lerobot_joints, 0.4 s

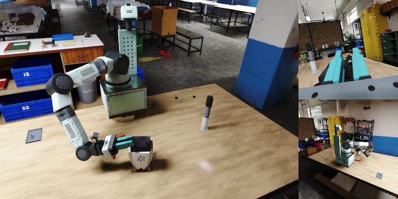R joints 63 86 36 93 55 79 22, 460 -95 179, 39 87 31, 91 -41 0, 20. Camera 1102 -277 797, -79 33 -52, 38 93 1
{"j1.pos": 62.6, "j2.pos": 86.3, "j3.pos": 35.8, "j4.pos": 93.2, "j5.pos": 54.8, "j6.pos": 79.2, "j7.pos": 21.5, "grip.pos": 21}

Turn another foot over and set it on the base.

{"j1.pos": 66.8, "j2.pos": 77.2, "j3.pos": 35.9, "j4.pos": 105.4, "j5.pos": 55.3, "j6.pos": 75.2, "j7.pos": 18.4, "grip.pos": 38}
